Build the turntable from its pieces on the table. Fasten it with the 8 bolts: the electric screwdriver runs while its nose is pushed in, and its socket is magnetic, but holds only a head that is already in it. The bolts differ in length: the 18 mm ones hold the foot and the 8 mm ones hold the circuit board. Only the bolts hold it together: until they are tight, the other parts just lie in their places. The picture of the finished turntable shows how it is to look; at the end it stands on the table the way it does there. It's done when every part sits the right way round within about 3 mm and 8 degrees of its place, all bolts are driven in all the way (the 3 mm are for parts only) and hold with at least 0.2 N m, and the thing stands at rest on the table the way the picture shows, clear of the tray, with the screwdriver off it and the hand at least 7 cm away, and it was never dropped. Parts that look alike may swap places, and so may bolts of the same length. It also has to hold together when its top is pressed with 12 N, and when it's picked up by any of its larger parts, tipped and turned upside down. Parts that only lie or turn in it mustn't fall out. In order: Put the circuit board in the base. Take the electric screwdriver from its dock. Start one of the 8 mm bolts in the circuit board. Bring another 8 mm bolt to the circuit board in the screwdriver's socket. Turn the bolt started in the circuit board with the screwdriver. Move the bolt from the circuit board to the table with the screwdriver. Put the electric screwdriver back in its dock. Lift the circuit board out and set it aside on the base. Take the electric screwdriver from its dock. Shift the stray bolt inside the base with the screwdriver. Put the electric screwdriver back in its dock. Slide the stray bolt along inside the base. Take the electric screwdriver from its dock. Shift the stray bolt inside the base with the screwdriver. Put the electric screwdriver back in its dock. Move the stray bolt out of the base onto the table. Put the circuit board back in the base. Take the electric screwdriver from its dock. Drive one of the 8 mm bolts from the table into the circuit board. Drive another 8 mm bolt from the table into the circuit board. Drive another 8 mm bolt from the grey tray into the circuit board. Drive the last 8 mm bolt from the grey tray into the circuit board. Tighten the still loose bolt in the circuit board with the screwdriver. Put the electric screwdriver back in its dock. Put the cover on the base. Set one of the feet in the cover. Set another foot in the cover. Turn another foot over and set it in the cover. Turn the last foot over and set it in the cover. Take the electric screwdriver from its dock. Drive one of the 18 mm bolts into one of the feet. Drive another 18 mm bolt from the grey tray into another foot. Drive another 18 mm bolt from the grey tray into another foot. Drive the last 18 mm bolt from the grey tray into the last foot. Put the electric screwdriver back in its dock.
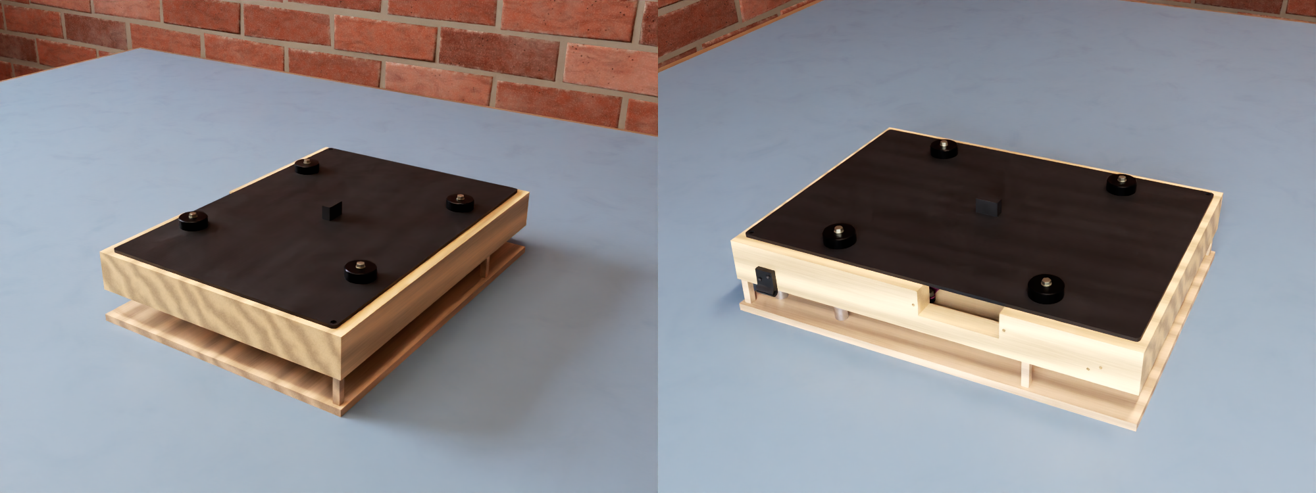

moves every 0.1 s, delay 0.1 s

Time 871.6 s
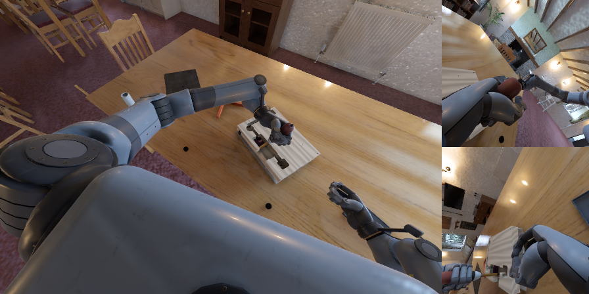C562 R594631281426498567554557562000t518539607i524550609m506543572r487541564e588575159 L550609308488507401403480510000t539441605i524463570m506464569r488467563e452584323 E521562

L488496507496500493500i499492487m502489491r501489489
L486496509495499491500i499493487m502489491r501489489
L486497509494499491500i499492487m502489491r501490489
L488497507495500492500i499492487m502489491r501490489
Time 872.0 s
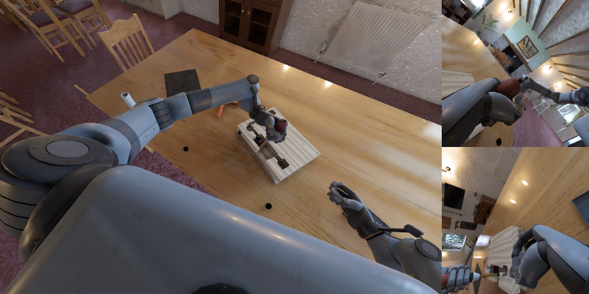C562 R594631281426498567554557562000t518539607i524550609m506543572r487541564e588575159 L546608311489502401401492511000t539441605i524463570m506464569r488467564e450587321 E521562

L489498506496500493500i499492487m502489491r501490489
L493499504498500496500i499493487m502489491r501490488
Li499493487m502489491r501489488e501506495
Li499492487m502489491r501490488
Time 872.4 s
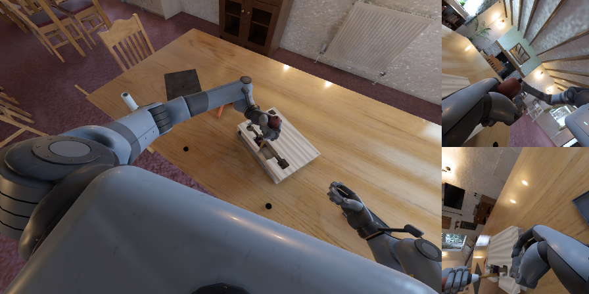C562 R594631281426498567554557562000t518539607i524550609m506543572r487541564e588575159 L542607313489498401401502511000t539441605i524463570m506464569r488467563e450590319 E521562

L500500500i499492487m502489492r501489489
Li499492487m502489492r501489489
Li499492487m502489492r501489489
L499500500500500500500i499493487m502489491r501489489
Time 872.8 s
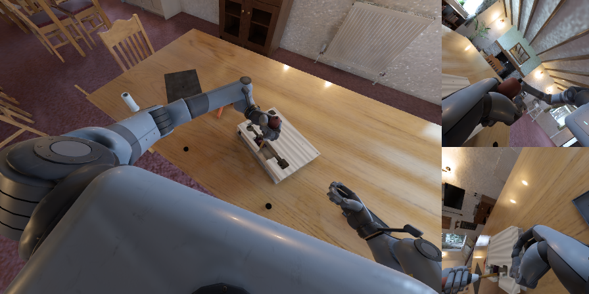C562 R594631281426498567554557562000t518539607i524550609m506543572r487541564e588575159 L542607313489498401401502511000t539441605i524463570m506464569r488467563e450591318 E521562

Li499493487m502489491r501489489
L500500500i499492487m502489491r501489489
Li499492487m502489491r501489489
L501500500500496501500i499492487m502489491r501489489
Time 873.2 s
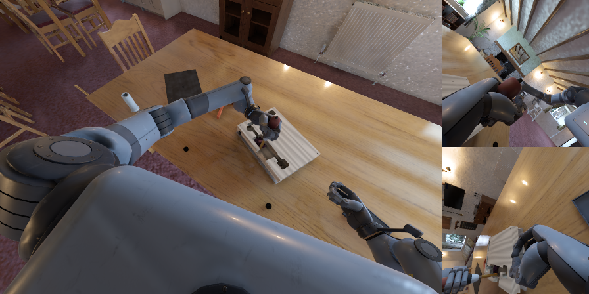C562 R594631281426498567554557562000t518539607i524550609m506543572r487541564e588575159 L542607313489498401401502511000t539441605i524463570m506464569r488467563e450591318 E521562

L504500499500489500500i499493487m502489491r501489489
L506500499500483500500i499492487m502489492r501489489
L506500500500481500500i499493487m502489492r501489489
L506501501500481500500i499492487m502489491r501489489
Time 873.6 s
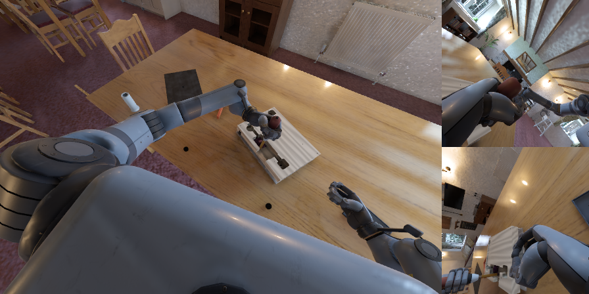C562 R594631281425498567554557562000t518539607i524550609m506543572r487541564e588575159 L545607313510498401401502490000t539441605i524463570m506464569r488467563e441594315 E521562

L507500501500481500500i499492487m502489491r501489489e473505489
L507500501500481500500i499492487m502489491r501489489
L507500502500481500500i499493487m502489491r501489489
L507499503500481500500i499493487m502489491r501489489
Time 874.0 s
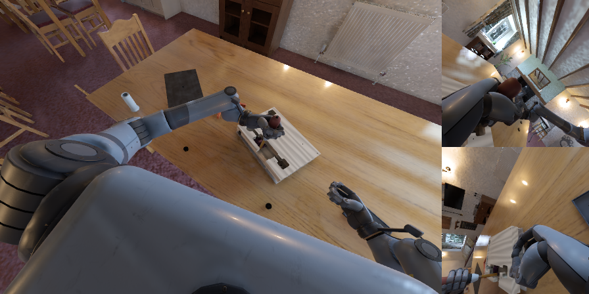C562 R594631281426498567554557562000t518539607i524550609m506543572r487541564e588575159 L549607314538498407407502462000t539441605i524463570m506464569r488467563e430596310 E521562

L507500503500480500500i499492487m502489491r501489489
L506500502500481500500i499492487m502489491r501489489
L505500502500481500500i499492487m502489492r501489489e483500490
L505500503500481500500i499492487m502489492r501490489
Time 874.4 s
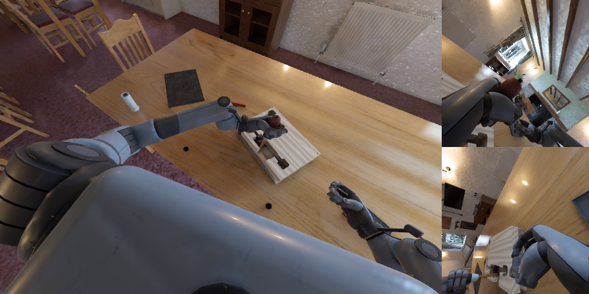C562 R594631281425498567554557562000t518539607i524550609m506543572r487541564e588575159 L552607316563497422422502437000t539441605i524463570m506464569r488467563e422598304 E521562

L505500503500481500500i499492487m502489492r501490489
L505500504500481500500i499492487m502489491r501490489
L505500504500481501500i499492487m502489491r501489489
L505500504500481501500i499492487m502489491r501489488
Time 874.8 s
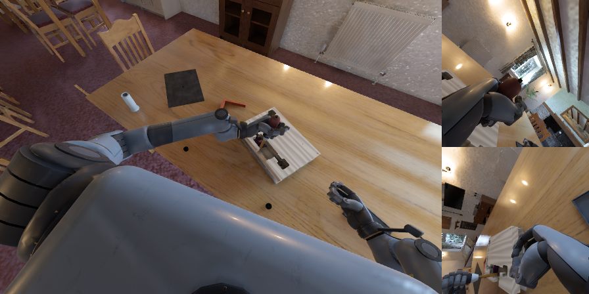C562 R594631281426498567554557562000t518539607i524550609m506543572r487541564e588575159 L555607318580497440440503420000t539441605i524463570m506464569r488467563e419598301 E521562

L505500505499481500500i499492487m502489491r501490488
L504500505499482500500i499492487m502489491r501490488
L503500505500482501500i499492487m502489492r501489489
L503500506500481501500i499492487m502489492r501489489e506505499
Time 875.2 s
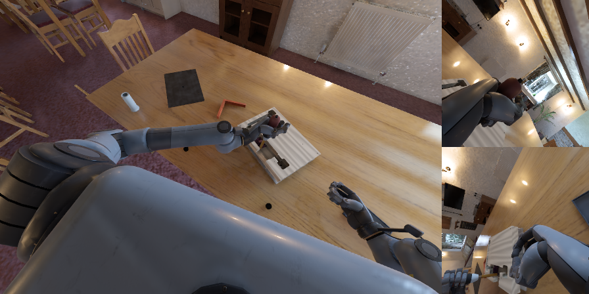C562 R594631281426498567554557562000t518539607i524550609m506543572r487541564e588575159 L557607322595497468468503405000t539441605i524463570m506464569r488467563e418597302 E521562

L503500507499481500500i499492487m502489492r501489489
L502501507499481501500i499492487m502489491r501489489
L502501506500481501500i499492487m502489491r501489489
L502500507500481500500i499492487m502489491r501489489
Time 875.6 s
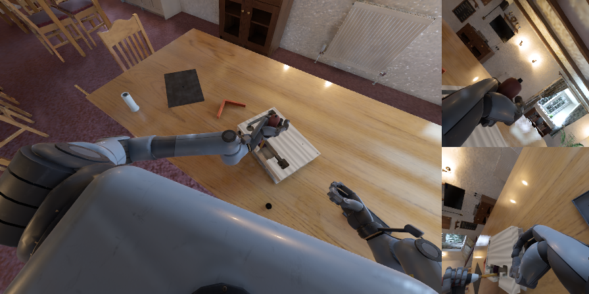C562 R594631281426498567554557562000t518539607i524550609m506543572r487541564e588575159 L558607326600497497497502400000t539441605i524463570m506464569r488467563e423603297 E521562

L501500508500481500500i499492487m502489491r501489489
L500500508500482500500i499492487m502489492r501489489
L500500507500482500500i499493487m502489492r501489489
L499501507500481500500i499493487m502489491r501489489
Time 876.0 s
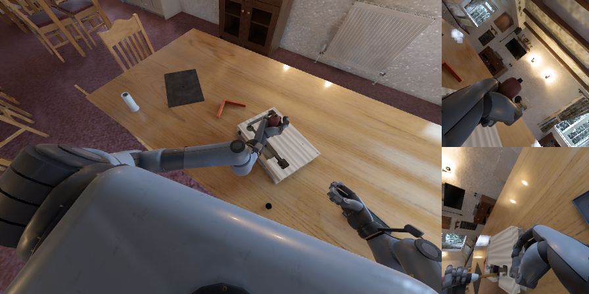C562 R594631281426498567554557562000t518539607i524550609m506543572r487541564e588575159 L558607330597497525525502403000t539441605i524463570m506464569r488467563e430611289 E521562

L499501507500481500500t498494497i499492487m502489491r501489489
L499501505500485500500i499492487m502489491r501489489
L499501502500493500500t499497498i499492487m502489492r501489489
Lt499497498i499493487m502489492r501489489
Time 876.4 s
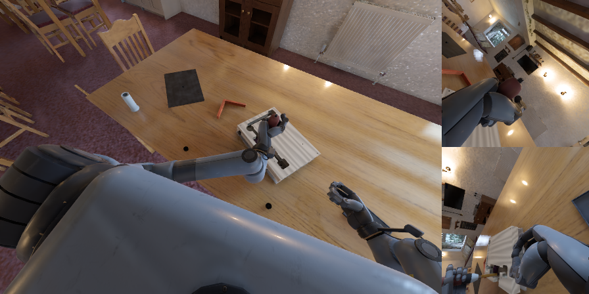C562 R594631281426498567554557562000t518539607i524550609m506543572r487541564e588575159 L557607333590497544544503410000t538440604i524463570m506464569r488467563e438615283 E521562

Li499493487m502489491r501489489
Li499493487m502489491r501489489
Li499493487m502489491r501489489
Li499493487m502489491r501489489
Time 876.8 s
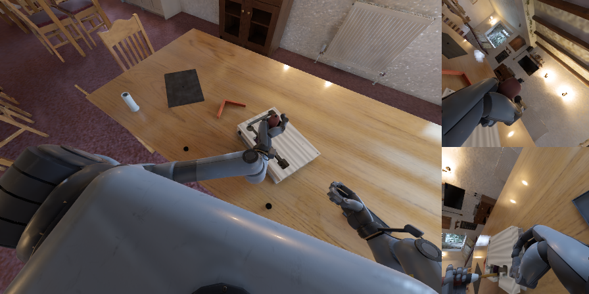C562 R594631281426498567554557562000t518539607i524550609m506543572r487541564e588575159 L557607333590497544545502410000t538440604i524463570m506464569r488467563e438615282 E521562

Li499492487m502489492r501489489
Li499492487m502489492r501489489
Li499493487m502489492r501489489
Li499493487m502489491r501489489
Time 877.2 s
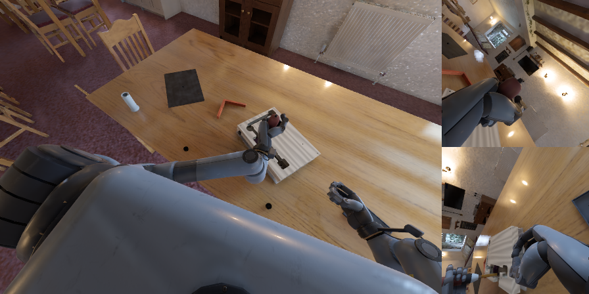C562 R594631281426498567554557562000t518539607i524550609m506543572r487541564e588575159 L557607333590497544545502410000t538440604i524463570m506464569r488467563e438615282 E521562

L500500500i499493487m502489491r501489489
L500499500i499493487m502489491r501489489
L501496500i499492487m502489491r501489489
L501494499500501500500i499492487m502489491r501489489
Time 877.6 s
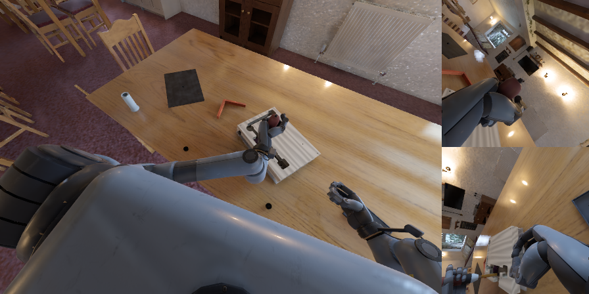C562 R594631281426498567554557562000t518539607i524550609m506543572r487541564e588575159 L557607333590497544544502410000t538440604i524463570m506464569r488467563e438615282 E521562

L501491497500504500500i499493487m502489492r501489489
L501493496499508500500i499493487m502489492r501489489
L501495494499513500500i499493487m502489492r501489489e483489517
L501497493500517501500i499493487m502489491r501489489
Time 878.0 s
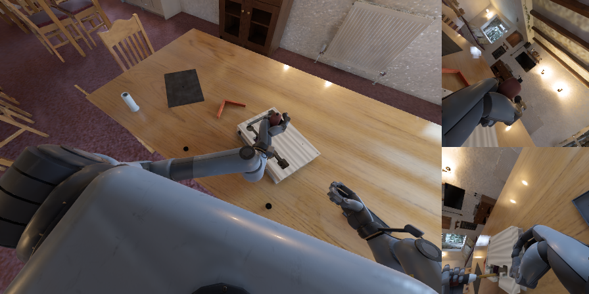C562 R594631281426498567554557562000t518539607i524550609m506543572r487541564e588575159 L558604331594497533533501406000t538440604i524463570m506464569r488467563e434613287 E521562

L501498493500518501500i499493487m502489491r501489489
L500498493500519500500i499493487m502489491r501489489
L500498493500519501500i499492487m502489491r501489489
L499499493500519501500i499492487m502489491r501489489
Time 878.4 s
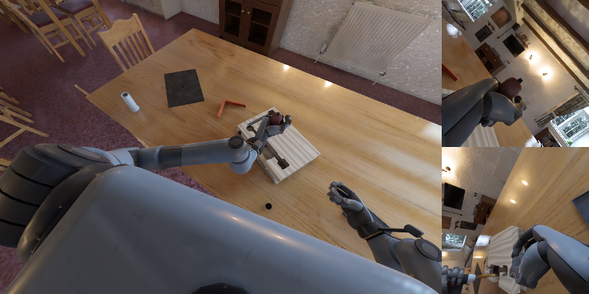C562 R594631281426498567554557562000t518539607i524550609m506543572r487541564e588575159 L559604327600497506506501400000t538440604i524463570m506464569r488467563e425605295 E521562

L498498494500519501500i499493487m502489492r501489489
L498498494500519501500i499493487m502489492r501489489
L497499493500519500500i499493487m502489492r501489489
L497500493500519500500i499493487m502489491r501489489
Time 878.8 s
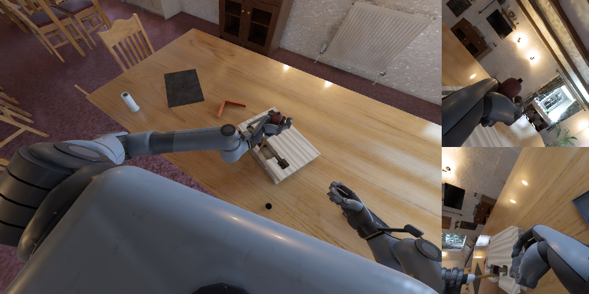C562 R594631281426498567554557562000t518539607i524550609m506543572r487541564e588575159 L558603323597496478478501402000t538440604i524463570m506464569r488467563e419597302 E521562

L497500494501518501500i499493487m502489491r501489489
L496499495501518501500i499493487m502489491r501489489
L495499495501519501500i499492487m502489492r501489489
L495500494500519501500i499492487m502489492r501489489
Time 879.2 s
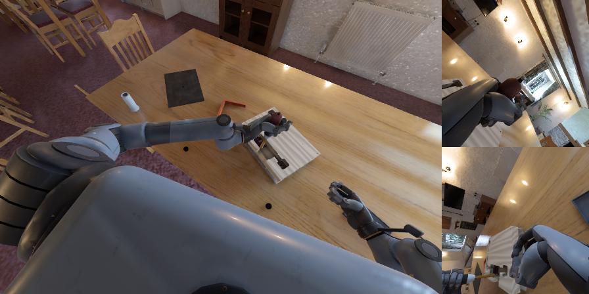C562 R594631281426498567554557562000t518539607i524550609m506543572r487541564e588575159 L556603320587497452452502413000t538440604i524463570m506464569r488467563e417593305 E521562

L495500495500518501500i499493487m502489492r501489489
L495500496501518500500i499493487m502489491r501489489
L495500497501519500500i499493487m502489491r501489489
L494501497500519501500i499493487m502489491r501489489e511498510
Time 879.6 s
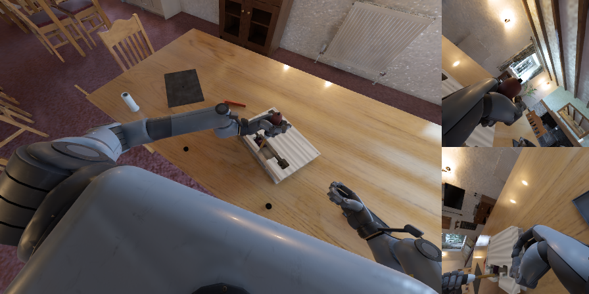C562 R594631281426498567554557562000t518539607i524550609m506543572r487541564e588575159 L554604317571497429429502429000t538440604i524463570m506464569r488467563e420595305 E521562

L495500497500518501500i499492487m502489491r501489489
L495499497501518500500i499492487m502489492r501489489
L494499497501519500500i499493487m502489492r501489489
L493500497501519501500i499493487m502489492r501489489
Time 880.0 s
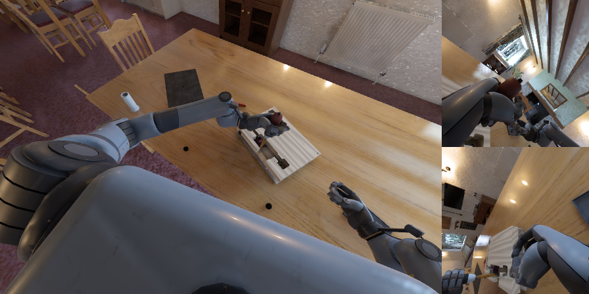C562 R594631281426498567554557562000t518539607i524550609m506543572r487541564e588575159 L551604315548497412412501452000t538440604i524463570m506464569r488467563e426594310 E521562

L493499497501518501500i499493487m502489491r501489489e518493514
L495499497501518502500i499493487m502489491r501489489
L499500495502517504500i499493487m502489491r501489489
L503500494502517506500i499492487m502489492r501489489
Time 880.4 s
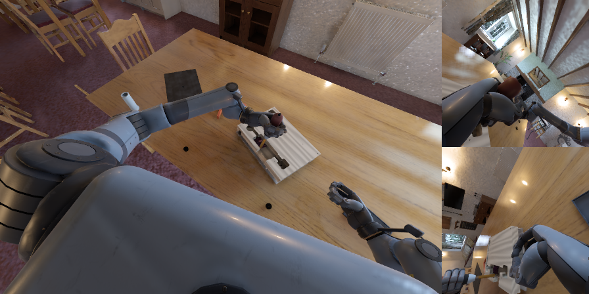C562 R594631281426498567554557562000t518539607i524550609m506543572r487541564e588575159 L548604313523498403403498477000t538440604i524463570m506464569r488467563e435591316 E521562

L506500493503516508500i499492487m502489492r501489489
L508501492504515510500i499493487m502489492r501489489
L508501492505515510500i499493487m502489491r501489489
L507501493505513508500i499493487m502489491r501489489
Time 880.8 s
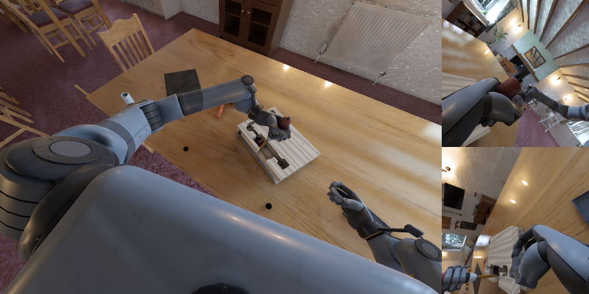C562 R594631281426498567554557562000t518539607i524550609m506543572r487541564e588575159 L550605309499503400401485501000t538440604i524463570m506464569r488467563e446586322 E521562

L505501495504509506500i499493487m502489491r501489489
L502501497503506503500i499492487m502489492r501489489e512491506
L501499499502503501500i499492487m502489492r501489489
L500499500i499493487m502489492r501489489
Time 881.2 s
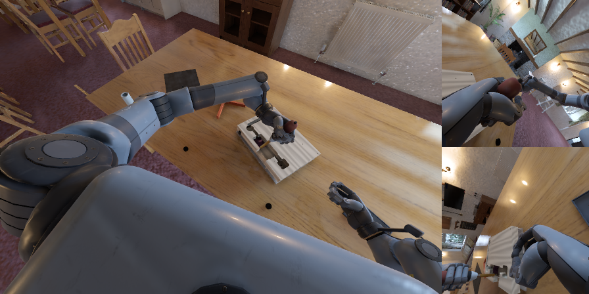C562 R594631281426498567554557562000t518539607i524550609m506543572r487541564e588575159 L552606308488506401403479510000t538440604i524463570m506464569r488467563e452583324 E521562

Li499493487m502489491r501489489
Li499493487m502489491r501489489
Li499493487m502489491r501489489
Li499493487m502489492r501489489
Li499492487m502489492r501489489
Li499492487m502489492r501489489
Li499493487m502489491r501489489
Li499493487m502489491r501489489
Li499493487m502489491r501489489
Li499493487m502489492r501489489
Li499493487m502489492r501489489
Li499493487m502489492r501489489
Li499493487m502489491r501489489
Li499493487m502489491r501489489
Li499493487m502489491r501489489
Li499493487m502489492r501489489
Li499493487m502489492r501489489
Li499493487m502489492r501489489
Li499493487m502489491r501489489
Li499493487m502489491r501489489
Li499493487m502489491r501489489
Li499493487m502489492r501489489
Li499493487m502489492r501489489
Li499493487m502489492r501489489
Li499493487m502489491r501489489
Li499493487m502489491r501489489
Li499493487m502489491r501489489
Li499493487m502489492r501489489
Li499492487m502489492r501489489
Li499493487m502489492r501489489
Li499493487m502489491r501489489
Li499493487m502489491r501489489
Li499493487m502489491r501489489
Li499493487m502489492r501489489
Li499493487m502489492r501489489
Li499493487m502489492r501489489
Li499493487m502489491r501489489
Li499493487m502489491r501489489
Li499493487m502489491r501489489
Li499493487m502489491r501489489
Li499492487m502489492r501489489
Li499492487m502489492r501489489
Li499493487m502489492r501489489
Li499493487m502489491r501489489
Li499493487m502489491r501489489
Li499493487m502489491r501489489
Li499493487m502489492r501489489
Li499493487m502489492r501489489
Li499493487m502489492r501489489
Li499493487m502489491r501489489
Li499493487m502489491r501489489
Li499493487m502489491r501489489
Li499493487m502489491r501489489
Li499493487m502489492r501489489
Li499492487m502489492r501489489
Li499492487m502489492r501489489
Li499493487m502489491r501489489
Li499493487m502489491r501489489
Li499493487m502489491r501489489
Li499493487m502489491r501489489
Li499493487m502489492r501489489
Li499493487m502489492r501489489
Li499493487m502489492r501489489
Li499493487m502489491r501489489
Li499493487m502489491r501489489
Li499493487m502489491r501489489
Li499493487m502489492r501489489
Li499493487m502489492r501489489
Li499493487m502489492r501489489
Li499493487m502489491r501489489
Li499493487m502489491r501489489
Li499493487m502489491r501489489
Li499493487m502489491r501489489
Li499492487m502489492r501489489
Li499492487m502489492r501489489
Li499493487m502489492r501489489
Li499493487m502489491r501489489
Li499493487m502489491r501489489
Li499493487m502489491r501489489
Li499493487m502489491r501489489
Li499493487m502489492r501489489
Li499492487m502489492r501489489
Li499492487m502489492r501489489
Li499493487m502489491r501489489
Li499493487m502489491r501489489
Li499493487m502489491r501489489
Li499493487m502489491r501489489
Li499493487m502489492r501489489
Li499493487m502489492r501489489
Li499493487m502489492r501489489
Li499493487m502489491r501489489
Li499493487m502489491r501489489
Li499493487m502489491r501489489
Li499493487m502489491r501489489
Li499493487m502489492r501489489
Li499492487m502489492r501489489
Li499492487m502489492r501489489
Li499493487m502489491r501489489
Li499493487m502489491r501489489
Li499493487m502489491r501489489
Li499493487m502489491r501489489
Li499493487m502489491r501489489
Li499493487m502489492r501489489
Li499492487m502489492r501489489
Li499492487m502489492r501489489
Li499493487m502489491r501489489
Li499493487m502489491r501489489
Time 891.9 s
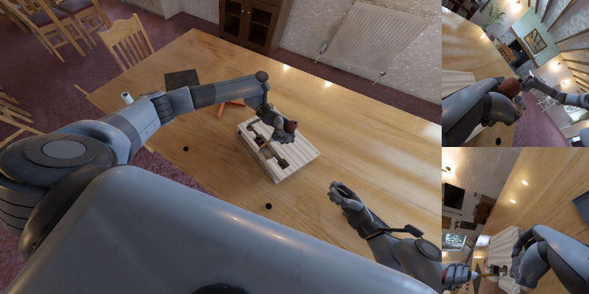C562 R594631281426498567554557562000t518539607i524550609m506543572r487541564e588575159 L552606308488506401403479510000t538440604i524463570m506464569r488467563e452583324 E521562

Li499493487m502489491r501489489
Li499493487m502489491r501489490
Li499493487m502489492r501489490
Li499493487m502489492r501489489
Li499493487m502489491r501489489
Li499493487m502489491r501489489
Li499493487m502489491r501489489
Li499493487m502489491r501489489
Li499493487m502489491r501489489
Li499493487m502489491r501489489
Li499493487m502489492r501489489
Li499493487m502489492r501489489
Li499493487m502489491r501489489
Li499493487m502489491r501489489
Li499493487m502489491r501489489
Li499493487m502489491r501489489
Li499493487m502489491r501489489
Li499493487m502489492r501489489
Li499493487m502489492r501489489
Li499493487m502489492r501489489
Li499493487m502489491r501489489
Li499493487m502489491r501489489
L499500500501500499500i499493487m502489491r501489489
L499502500i499493487m502489491r501489489
L499503500500500499500i499493487m502489491r501489489
L498503501i499493487m502489491r501489489
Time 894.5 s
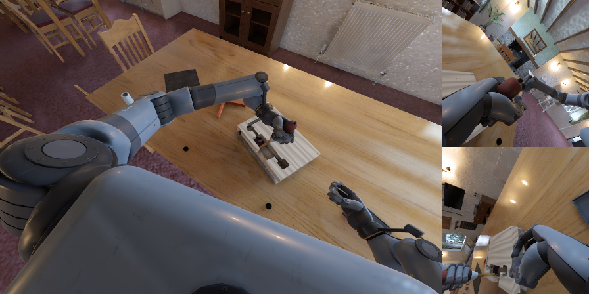C562 R594631281426498567554557562000t518539607i524550609m506543572r487541564e588575159 L551607308489506401402480510000t538440604i524463570m506464569r488467563e452583324 E521562

L498503502500500499500i499493487m502489492r501489489
L499503501i499493487m502489492r501489489
L500504499i499493487m502489491r501489489
L500504499i499493487m502489491r501489489
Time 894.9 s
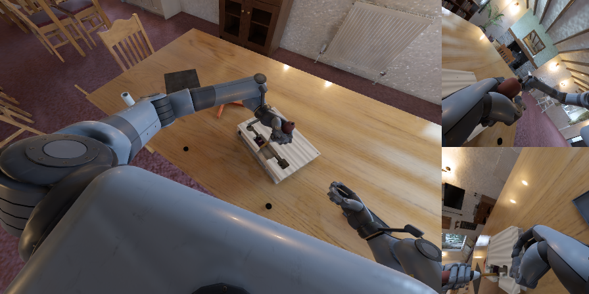C562 R594631281426498567554557562000t518539607i524550609m506543572r487541564e588575159 L551608309489506401402481510000t538440604i524463570m506464569r488467563e453584323 E521562

Li499493487m502489491r501489489
L499501500i499493487m502489491r501489489
L498501501i499493487m502489491r501489489
L497501502i499493487m502489492r501489489
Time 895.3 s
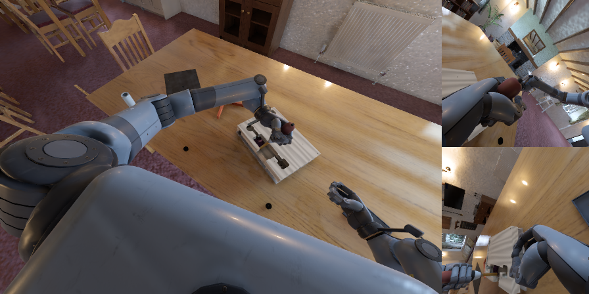C562 R594631281426498567554557562000t518539607i524550609m506543572r487541564e588575159 L551609309488507401402481510000t538440604i524463570m506464569r488467563e453584323 E521562

L497501503i499493487m502489492r501489489
L498500502i499492487m502489492r501489489
L495500503499500498500i499492487m502489491r501489489
L489498506497500493500i499492487m502489491r501489489
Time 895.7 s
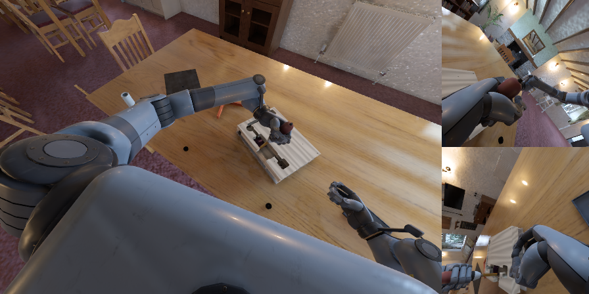C562 R594631281426498567554557562000t518539607i524550609m506543572r487541564e588575159 L549609309488506401402483511000t538441604i524463570m506464569r488467563e452585323 E521562

L486497509495500491500i499493487m502489491r501489489
L486497509494500490500i499493487m502489491r501489489
L487498508495500491500i499492487m502489491r501489489
L489498506496500492500i499493487m502489491r501489489
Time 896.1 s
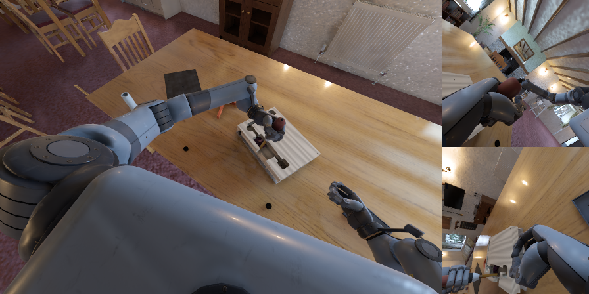C562 R594631281426498567554557562000t518539607i524550609m506543572r487541564e588575159 L544607312489500401401497511000t538441604i524463570m506464569r488467563e451588321 E521562

L492499504497500495500i499492487m502489491r501489489e500508494
L497500502499500498500i499493487m502489491r501489489
L500500501i499492487m502489492r501489489
Li499493487m502489492r501489489
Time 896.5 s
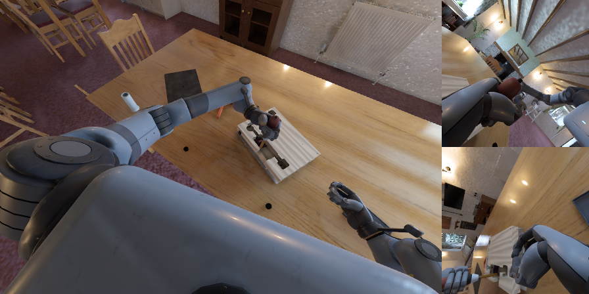C562 R594631281426498567554557562000t518539607i524550609m506543572r487541564e588575159 L541607314489497401401503511000t538441604i524463570m506464569r488467563e450591319 E521562

Li499493487m502489492r501489489
Li499493487m502489491r501489489
Li499493487m502489491r501489489
Li499493487m502489491r501489489
